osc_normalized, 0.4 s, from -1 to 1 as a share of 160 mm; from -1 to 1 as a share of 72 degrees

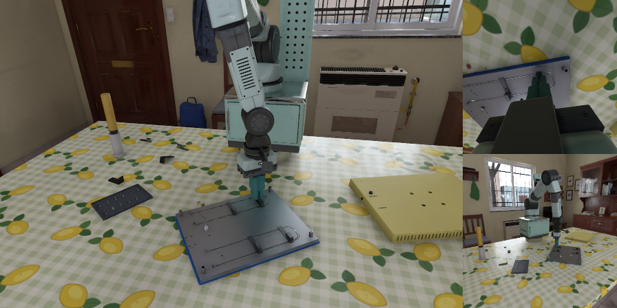R 319 25 794, 0 0 -100, -60 80 0, 5. Camera 1001 154 1282, -85 -25 -46, -26 96 -4

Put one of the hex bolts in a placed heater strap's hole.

[-0.003, -0.005, -0.011, 0.000, 0.000, 0.000, 1.00]
